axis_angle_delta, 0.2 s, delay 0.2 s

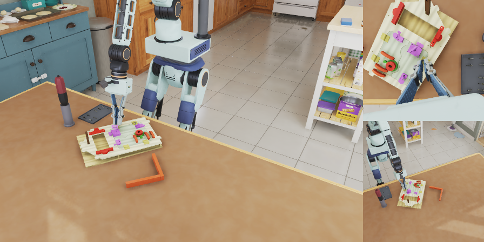R 544 90 56, 25 5 -97, 22 -98 1, 6. Base. Camera 1338 923 773, -71 -46 -54, -54 84 0

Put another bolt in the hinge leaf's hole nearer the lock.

position: 0.1 0.0 0.0; rotation: -0.10 0.91 0.41 1.2; gripper: 0.6
base: 0.0 0.0 0.0
